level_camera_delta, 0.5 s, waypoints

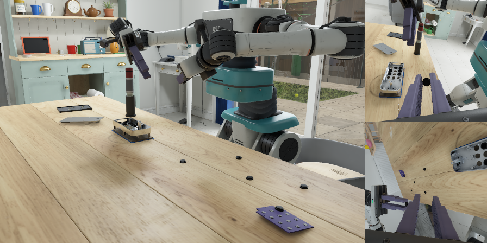R -127 132 1162, 44 57 -69, 7 75 66, 25. L 4 136 1037, -35 41 84, 82 -31 49, 16. Base. Camera 1112, 0 26 97, 100 0 0

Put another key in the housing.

R530440490468509474500 L460440510539488507494 B500500500
